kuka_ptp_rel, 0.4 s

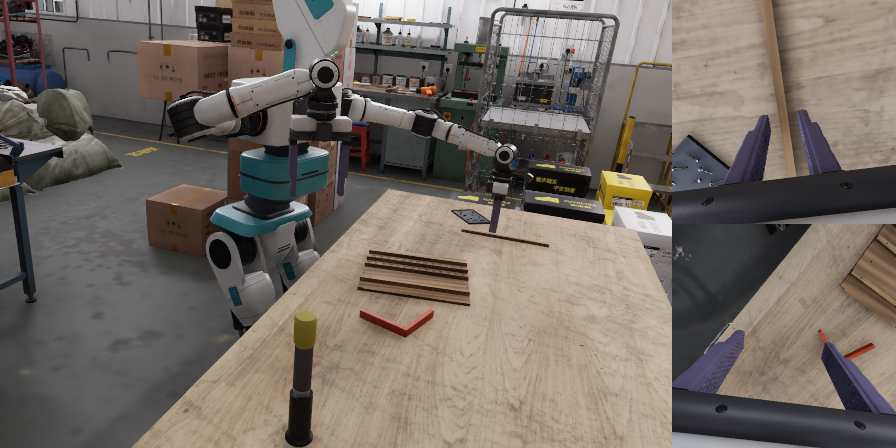R joints 106 62 -80 102 -77 111 -97, 420 -330 309, 0 0 -100, 64 77 0, 100. L joints 77 47 -87 41 90 -79 10, 557 512 37, 0 0 -100, 30 -95 0, 36. Torso joints 342. Base. Camera 1158 -1297 678, -54 77 -35, 80 59 7

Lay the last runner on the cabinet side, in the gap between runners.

L: PTP_REL {A1 -0.93, A2 -0.30, A3 0.22, A4 -0.74, A5 0.03, A6 0.81, A7 -0.99}
